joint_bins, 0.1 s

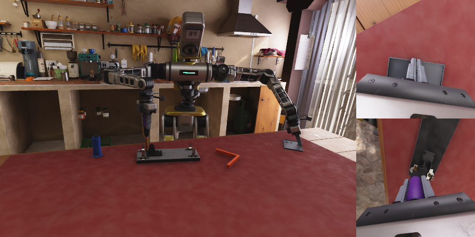R joints 85 52 -89 101 -93 88 -75, 450 -235 919, 0 1 -100, 82 58 0, 30. L joints 31 89 -68 81 67 -41 71, 333 655 778, 20 36 -91, 88 -48 0, 2. Torso joints 401. Base. Camera 1499 -140 1274, -96 6 -29, 5 100 3

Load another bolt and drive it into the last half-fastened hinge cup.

128 128 128 128 128 128 128 0 128 128 128 128 128 128 128 0 128 128 128 128
